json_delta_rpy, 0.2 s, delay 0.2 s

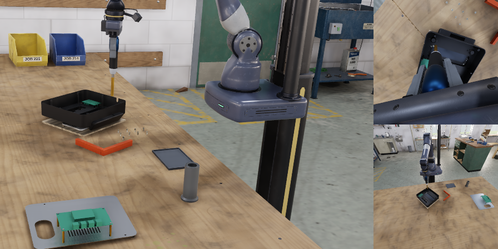R 515 -129 257, 0 1 -100, 37 93 1, 35. Base. Camera 1029 1664 664, -39 -86 -33, -92 39 8

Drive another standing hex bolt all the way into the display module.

{"arm": {"position": {"x": -17.5, "y": 42.1, "z": -0.6}, "rotation": {"roll": -0.2, "pitch": -0.1, "yaw": 9.2}, "grip": 0.00}}
